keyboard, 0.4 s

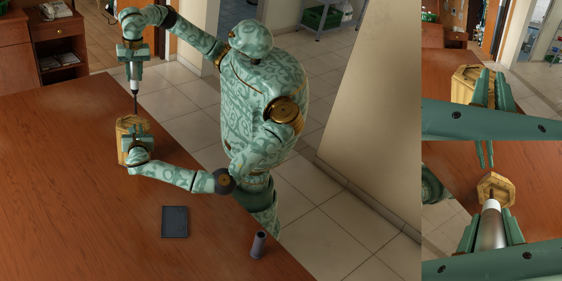R -215 695 1216, 0 100 0, -97 0 -26, 31. L -200 869 1146, -17 3 99, 99 3 17, 10. Base. Camera 1133, 6 62 78, 100 -9 0

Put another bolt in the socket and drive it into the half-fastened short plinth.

R> a16 f8 w29 x31 L> d33 f31 s53 k18 e4 j13 x6
